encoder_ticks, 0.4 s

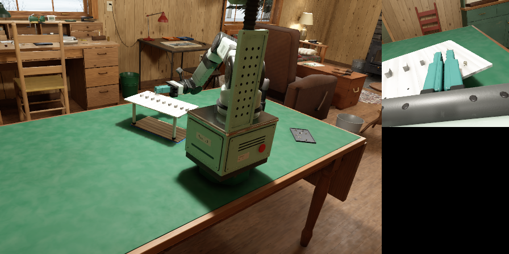R joints 35 81 21 71 56 89 35, 530 -24 921, 5 100 2, 100 -5 -1, 6. Camera -661 738 1392, 69 -58 -42, -61 -79 8
2444,2965,2284,2856,2688,3058,2449,6

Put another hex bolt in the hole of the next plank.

2443,2969,2284,2852,2687,3057,2448,0
